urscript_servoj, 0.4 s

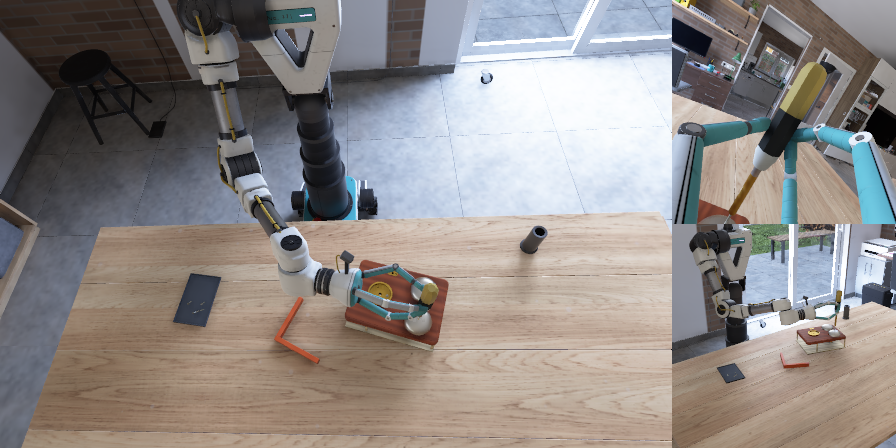R joints 32 0 -31 82 94 -43 24, 647 276 1010, 27 96 9, 96 -26 -4, 19, tips 0 -23 198, 4 11 195, -4 12 195. Torso joints 396. Base. Camera 908 167 1808, -49 -9 -86, -2 100 -9
servoj([0.5553, -0.0076, -0.5481, 1.4231, 1.6342, -0.7442, 0.4116])
rq_move(228)
set_thumb([0.000, -0.023, 0.198])
set_index([0.004, 0.011, 0.195])
set_middle([-0.004, 0.012, 0.195])
set_torso([0.396])
set_base([0.000, 0.000, 0.0000])

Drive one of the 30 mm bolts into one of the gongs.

servoj([0.5517, -0.0095, -0.5448, 1.4155, 1.6412, -0.7475, 0.3976])
rq_move(227)
set_thumb([0.001, 0.009, 0.187])
set_index([-0.017, -0.008, 0.183])
set_middle([0.016, -0.010, 0.182])
set_base([0.000, 0.000, 0.0001])
